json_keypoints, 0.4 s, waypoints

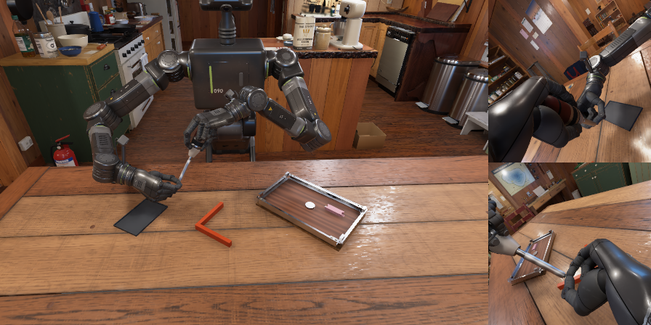R 479 -157 125, -44 81 -39, 88 48 0, 0, tips 18 39 106, 19 51 108, 6 45 62, -10 43 56, -22 42 51. L 444 -104 238, 22 -44 -87, -38 78 -49, 26, tips 16 -26 124, 24 -66 125, 6 -68 125, -10 -43 56, -22 -42 51. Base. Camera 1194 1 658, -84 5 -54, 5 100 0
{"right": {"points": [531.8, -253.6, 172.1, 469.7, -161.7, 125.0, 487.3, -152.1, 125.0], "thumb": [17.6, 39.4, 105.9], "index": [19.1, 51.3, 107.8], "middle": [6.4, 45.3, 62.4], "ring": [-9.7, 43.1, 55.7], "little": [-21.8, 42.1, 51.0]}, "left": {"points": [417.4, -50.9, 342.2, 435.4, -85.5, 226.4, 453.1, -121.6, 249.1], "thumb": [15.9, -25.9, 124.1], "index": [24.2, -66.0, 125.3], "middle": [6.0, -68.2, 124.7], "ring": [-9.9, -43.1, 55.9], "little": [-22.0, -41.6, 50.8]}, "base": [0.0, 0.0, 0.000]}

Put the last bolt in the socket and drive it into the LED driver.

{"right": {"points": [531.5, -253.0, 172.7, 469.4, -161.1, 125.7, 487.0, -151.5, 125.7], "thumb": [19.7, 55.3, 95.6], "index": [23.2, 35.5, 95.8], "middle": [6.3, 44.6, 63.1], "ring": [-9.8, 42.7, 55.7], "little": [-21.1, 41.3, 51.6]}, "left": {"points": [419.1, -52.7, 341.9, 440.0, -93.0, 229.7, 452.0, -117.4, 245.1], "thumb": [16.8, -57.9, 112.1], "index": [22.4, -54.2, 122.3], "middle": [5.7, -55.5, 120.1], "ring": [-9.9, -43.2, 56.3], "little": [-21.6, -41.5, 51.3]}, "base": [-0.1, 0.0, 0.000]}
